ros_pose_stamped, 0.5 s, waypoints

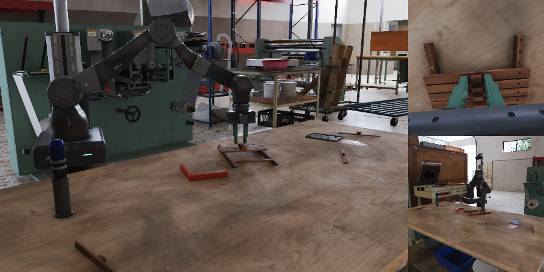R 230 656 50, 0 -1 -100, 14 99 -1, 27. Base. Camera 1611 68 420, -93 29 -23, 30 95 -1
pose: {position: {x: 0.2300, y: 0.6563, z: 0.0497}, orientation: {x: -0.071, y: -0.997, z: 0.004, w: 0.000}}
gripper: {position: 0.0266}
base: {forward: 0.0000, left: 0.0000, turn_left: 0.000}

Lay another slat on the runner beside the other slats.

pose: {position: {x: 0.2960, y: 0.6083, z: 0.0916}, orientation: {x: -0.131, y: -0.991, z: 0.003, w: 0.000}}
